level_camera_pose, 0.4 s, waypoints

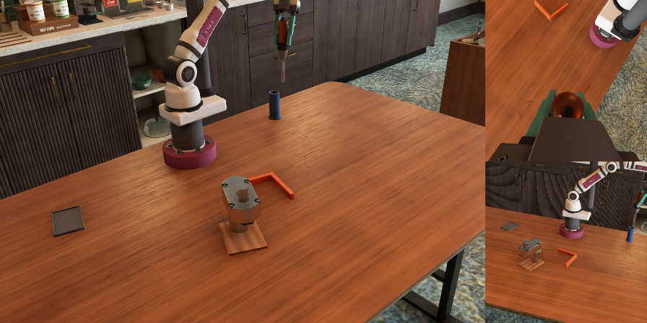R 109 441 1611, -18 91 -38, -92 -1 40, 36. Camera 737, -3 49 87, 100 5 0
R527610653482591462408499540036

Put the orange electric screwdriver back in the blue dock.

R521618659483590460407499538000
